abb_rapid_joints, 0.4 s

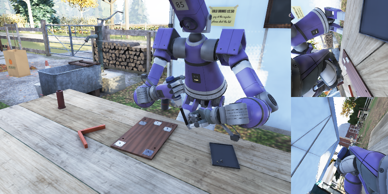R joints 63 6 -31 90 121 -48 22, 477 132 289, -55 73 40, 82 57 9, 0, tips 34 65 102, 20 38 68, 6 37 68, -9 33 62. L joints 64 39 -22 86 112 -97 -155, 489 141 97, 38 -80 -46, 92 38 9, 0, tips 19 -41 106, 20 -53 107, 7 -45 62, -10 -43 56. Torso joints 353. Base. Camera 1186 430 498, -77 -54 -35, -58 82 0
T_ROB_R: MoveAbsJ [62.7,6.0,-31.2,89.7,121.3,-48.5,22.4], vmax, fine, tool0;
T_ROB_R: g_MoveTo 0.0;
T_ROB_R: Set_thumb [34.3,64.9,101.8];
T_ROB_R: Set_index [20.1,37.7,68.2];
T_ROB_R: Set_middle [5.7,36.7,67.8];
T_ROB_R: Set_ring [-9.4,33.5,62.2];
T_ROB_L: MoveAbsJ [63.6,39.3,-21.9,86.4,111.7,-97.2,-154.5], vmax, fine, tool0;
T_ROB_L: g_MoveTo 0.0;
T_ROB_L: Set_thumb [19.5,-41.5,105.7];
T_ROB_L: Set_index [19.7,-53.1,106.6];
T_ROB_L: Set_middle [6.8,-45.5,62.5];
T_ROB_L: Set_ring [-10.1,-43.2,56.2];
Set_torso [353.1];
Set_base [0.0,0.0,0.0];

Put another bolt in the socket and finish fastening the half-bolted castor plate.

T_ROB_R: MoveAbsJ [62.2,5.7,-31.2,89.8,121.6,-48.3,22.7], vmax, fine, tool0;
T_ROB_R: Set_thumb [32.8,68.4,99.3];
T_ROB_R: Set_index [21.7,44.6,57.2];
T_ROB_R: Set_middle [6.0,43.6,57.8];
T_ROB_R: Set_ring [-9.9,44.3,54.0];
T_ROB_L: MoveAbsJ [61.9,40.1,-21.3,86.1,111.6,-97.3,-156.4], vmax, fine, tool0;
T_ROB_L: Set_thumb [17.8,-43.2,104.1];
T_ROB_L: Set_index [19.4,-51.5,106.2];
T_ROB_L: Set_middle [6.8,-44.5,64.9];
T_ROB_L: Set_ring [-10.1,-41.8,58.6];
